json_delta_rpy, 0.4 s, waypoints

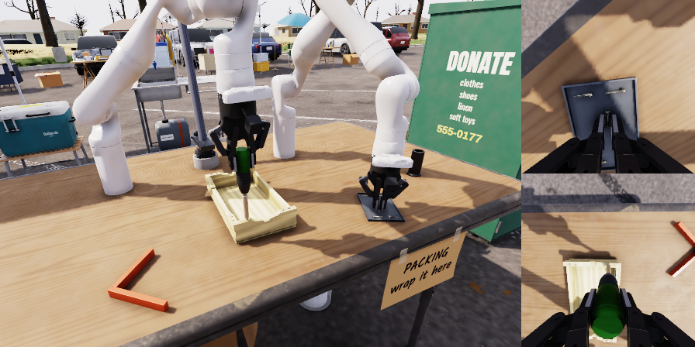R 526 -27 223, -1 2 -100, 0 -100 -2, 33. L 572 360 28, 0 0 -100, -59 -81 0, 8. Camera 1073 -218 460, -83 35 -43, 41 91 -4

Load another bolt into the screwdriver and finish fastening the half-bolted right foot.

{"right": {"position": {"x": -1.8, "y": 0.8, "z": -8.0}, "rotation": {"roll": 0.0, "pitch": 0.5, "yaw": 0.0}, "grip": 0.01}, "left": {"position": {"x": 0.1, "y": 0.0, "z": -1.4}, "rotation": {"roll": 0.0, "pitch": -0.1, "yaw": 0.0}, "grip": 0.04}}
